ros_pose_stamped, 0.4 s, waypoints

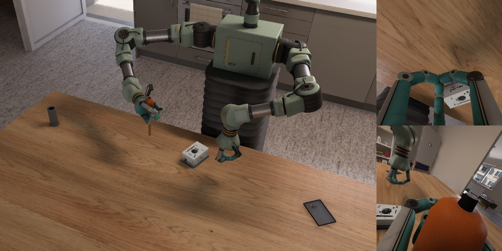R 516 -237 218, 61 79 2, 79 -60 -11, 0, tips 0 0 136, -14 -15 80, 1 -1 86. L 496 66 90, -2 -5 -100, 95 -31 0, 1, tips 0 9 131, 7 -5 131, -7 -4 131. Base. Camera 1637 313 1158, -74 -27 -61, -37 93 4
right_pose: {position: {x: 0.5159, y: -0.2366, z: 0.2184}, orientation: {x: -0.644, y: -0.274, z: -0.622, w: 0.351}}
right_gripper: {position: 0.0000}
right_thumb: {thumb_x: 0.0000, thumb_y: 0.0001, thumb_z: 0.1358}
right_index: {index_x: -0.0142, index_y: -0.0152, index_z: 0.0804}
right_middle: {middle_x: 0.0011, middle_y: -0.0013, middle_z: 0.0857}
left_pose: {position: {x: 0.4965, y: 0.0664, z: 0.0897}, orientation: {x: 0.809, y: 0.587, z: -0.020, w: 0.014}}
left_gripper: {position: 0.0009}
left_thumb: {thumb_x: 0.0000, thumb_y: 0.0092, thumb_z: 0.1313}
left_index: {index_x: 0.0065, index_y: -0.0048, index_z: 0.1311}
left_middle: {middle_x: -0.0068, middle_y: -0.0043, middle_z: 0.1305}
base: {forward: 0.0000, left: 0.0000, turn_left: 0.000}

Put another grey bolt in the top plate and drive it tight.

right_pose: {position: {x: 0.5157, y: -0.2363, z: 0.2187}, orientation: {x: -0.646, y: -0.275, z: -0.620, w: 0.351}}
right_gripper: {position: 0.0016}
right_thumb: {thumb_x: 0.0000, thumb_y: 0.0002, thumb_z: 0.1357}
right_index: {index_x: 0.0208, index_y: 0.0028, index_z: 0.0204}
right_middle: {middle_x: -0.0134, middle_y: 0.0127, middle_z: 0.0197}
left_pose: {position: {x: 0.4830, y: -0.0657, z: 0.0851}, orientation: {x: 0.632, y: 0.774, z: -0.031, w: 0.012}}
left_gripper: {position: 0.0000}
left_thumb: {thumb_x: 0.0000, thumb_y: 0.0066, thumb_z: 0.1297}
left_index: {index_x: 0.0015, index_y: -0.0009, index_z: 0.1271}
left_middle: {middle_x: -0.0038, middle_y: -0.0023, middle_z: 0.1285}
base: {forward: -0.0001, left: 0.0000, turn_left: 0.000}
